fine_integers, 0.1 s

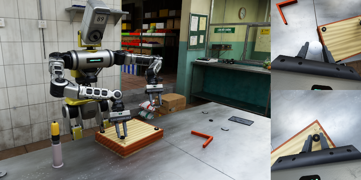R 541 -71 91, 48 -12 -87, -23 -97 0, 25. L 439 248 174, 47 -17 -86, -34 -94 0, 47. Base. Camera 1377 -626 587, -77 58 -25, 60 80 2
54055,-7066,9091,29598,-3518,7833,2544,43888,24804,17394,29038,-5152,7839,4687,0,0,0

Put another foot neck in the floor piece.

54569,-7152,9044,29637,-3519,7754,6,43882,24802,17406,29037,-5152,7841,3701,-1,-11,-2
